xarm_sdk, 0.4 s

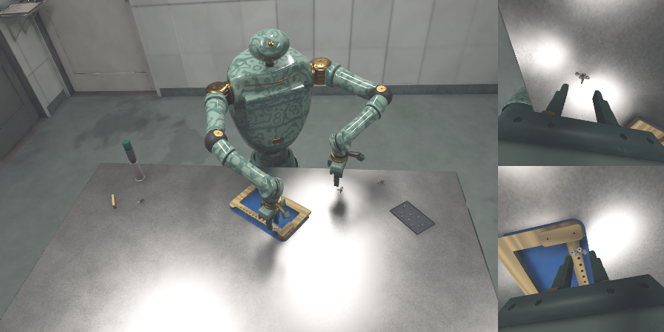R 637 -182 55, -2 -3 -100, 55 -83 1, 31. L 506 155 64, 0 1 -100, 76 -64 0, 46. Base. Camera 1629 -417 1282, -74 13 -66, 26 96 -11
right.set_servo_cartesian([636.8, -182.4, 55.1, 179.4, 1.8, 33.5])
right.set_gripper_position(237)
left.set_servo_cartesian([506.4, 155.2, 63.8, -179.7, -0.2, 49.8])
left.set_gripper_position(357)
base.move(0.0, 0.0, 0.0)

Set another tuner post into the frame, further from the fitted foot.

right.set_servo_cartesian([637.3, -182.3, 73.0, 179.5, 1.9, 33.5])
left.set_servo_cartesian([506.5, 155.3, 63.4, -179.7, -0.2, 49.8])
base.move(0.0, 0.2, 0.0)
